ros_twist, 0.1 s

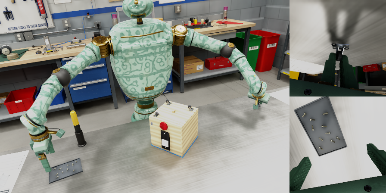R 532 -565 115, -1 -1 -100, 100 0 -1, 105. L 378 641 36, -40 54 -75, -86 -50 9, 10. Base. Camera 1303 -293 730, -87 19 -46, 26 96 -9

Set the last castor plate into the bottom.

right_twist: {linear: {x: 0.000, y: 0.000, z: 0.000}, angular: {x: 0.00, y: 0.00, z: 0.00}}
right_gripper: {position: 0.105}
left_twist: {linear: {x: -0.002, y: -0.001, z: -0.022}, angular: {x: 0.00, y: 0.00, z: 0.00}}
left_gripper: {position: 0.000}
cmd_vel: {linear: {x: 0.000, y: 0.000}, angular: {z: 0.00}}
